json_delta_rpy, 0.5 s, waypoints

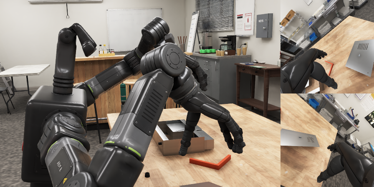R 387 -389 1051, 0 0 -100, 100 0 0, 96, tips 15 -12 123, 21 106 124, 4 106 125, -13 107 122, -28 104 102. L 468 -24 1121, -1 0 -100, -100 0 1, 96, tips 15 12 123, 21 -106 124, 4 -106 125, -13 -107 122, -28 -104 102. Base. Camera 128 -998 1303, 17 97 -19, 98 -18 -4

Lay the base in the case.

{"right": {"position": {"x": 0.0, "y": 0.4, "z": 0.0}, "rotation": {"roll": -0.1, "pitch": 0.0, "yaw": 0.0}}, "left": {"position": {"x": 0.0, "y": 0.4, "z": 0.0}, "rotation": {"roll": -0.1, "pitch": -0.1, "yaw": 0.0}}, "base": {"forward": -0.1, "left": -32.1, "turn_left": 0.1}}
